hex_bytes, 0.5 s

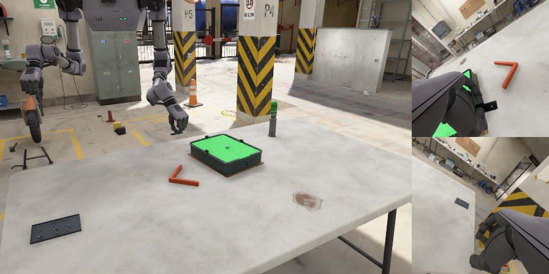R -747 321 1304, 2 100 -9, 16 -9 -98, 18, tips 15 23 124, 22 69 125, 5 44 74, -11 40 66, -27 38 60. L -139 508 1346, 0 100 0, -71 0 70, 0, tips 16 -37 108, 22 -55 109, 5 -44 67, -12 -42 59, -27 -39 54. Base. Camera 641, 0 37 93, 100 1 0

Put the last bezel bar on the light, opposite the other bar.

800800800800800800CF7800800800800800800800800800800800800800800800800800800800800800FE6800800800800800800800800800800800800800800800A37E5C6FD
